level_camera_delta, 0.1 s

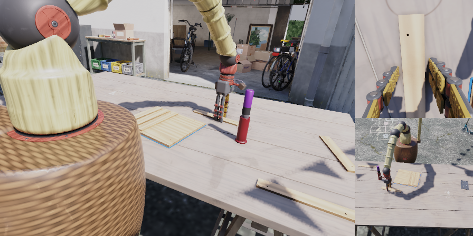R 232 416 972, 0 100 0, -62 -1 -79, 52. Base. Camera 437, 2 41 91, 100 -4 0

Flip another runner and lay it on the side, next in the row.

R501497499500500500479
